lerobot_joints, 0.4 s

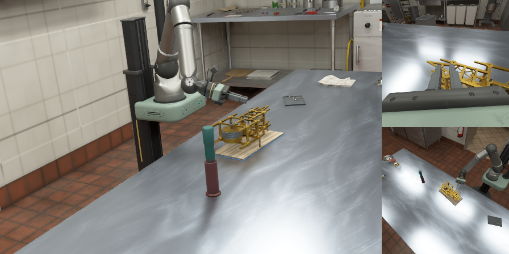R joints 34 32 -12 120 109 66 27, 556 -233 916, 90 30 -31, 33 -94 5, 15. Torso joints 430. Base. Camera 1361 -1894 1443, -51 80 -32, 85 51 -9
{"j1.pos": 33.7, "j2.pos": 32.1, "j3.pos": -11.6, "j4.pos": 120.2, "j5.pos": 108.5, "j6.pos": 66.1, "j7.pos": 27.1, "grip.pos": 14, "t1.pos": 430.3, "forward.pos": 0.0, "left.pos": 0.0, "turn_left.pos": 0.0}

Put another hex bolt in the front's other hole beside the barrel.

{"j1.pos": 33.8, "j2.pos": 30.4, "j3.pos": -11.9, "j4.pos": 120.2, "j5.pos": 107.1, "j6.pos": 65.7, "j7.pos": 29.0, "grip.pos": 14, "t1.pos": 430.3, "forward.pos": 0.0, "left.pos": 0.0, "turn_left.pos": 0.0}
